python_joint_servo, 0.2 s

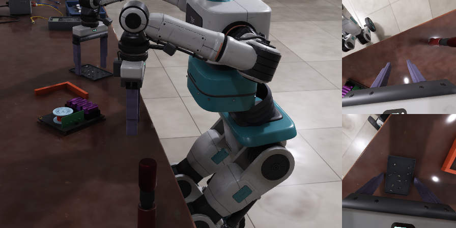R joints 98 62 -98 105 -87 88 -83, 447 -322 21, 0 0 -100, 82 58 0, 110. L joints 135 74 -116 88 -79 108 0, 409 489 176, 0 0 -100, 23 97 0, 58. Torso joints 206. Base. Camera 589 1675 758, -20 -88 -42, -98 21 4
right.servo_j([1.709, 1.090, -1.715, 1.828, -1.513, 1.535, -1.449])
right.gripper.move(0.110)
left.servo_j([2.364, 1.291, -2.025, 1.534, -1.376, 1.891, -0.007])
left.gripper.move(0.058)
torso.move(0.206)
base.move(0.000, 0.000, 0.000)

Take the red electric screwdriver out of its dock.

right.servo_j([1.740, 1.088, -1.691, 1.822, -1.486, 1.582, -1.452])
